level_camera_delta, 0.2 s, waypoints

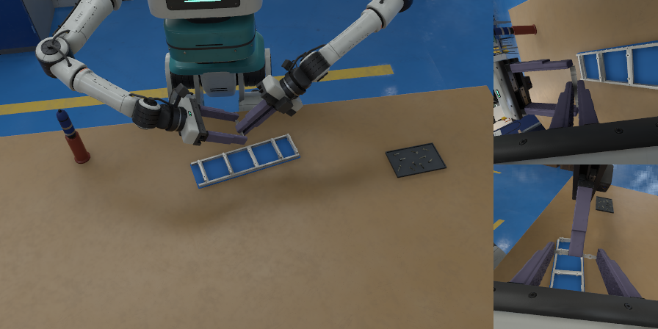R -75 1004 919, 83 50 23, 27 0 -96, 77. L -61 1010 923, -74 64 -20, 62 77 17, 8. Base. Camera 1920, -4 78 62, 100 5 0

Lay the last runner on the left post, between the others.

R500500500500500500496 L500500500500500500516 B500500500
